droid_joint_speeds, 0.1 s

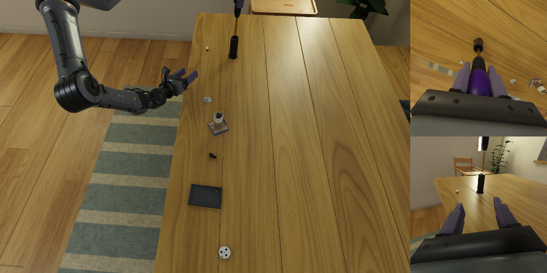R joints 55 48 -125 104 36 23 -147, 345 -36 119, 25 97 -8, 94 -22 26, 60. L joints 121 50 -124 114 -74 14 5, 446 287 288, 0 0 -100, 57 -82 0, 34. Torso joints 772. Base. Camera 750 -846 918, -22 54 -81, 93 38 0

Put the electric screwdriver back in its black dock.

[0.00, 0.00, 0.00, 0.00, 0.00, 0.00, 0.00, 0.36, -0.27, -0.01, -0.06, -0.03, 0.18, -0.24, 0.00, 1.00, 0.001, 0.000, 0.000, 0.00]
